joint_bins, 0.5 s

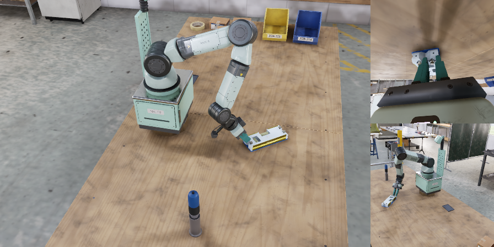R joints -8 63 -30 134 -53 -64 8, 385 -67 43, 46 33 -82, -61 79 -2, 20. Camera 523 -1309 1183, -24 72 -65, 96 27 -5

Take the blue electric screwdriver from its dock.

127 113 124 135 118 134 133 53
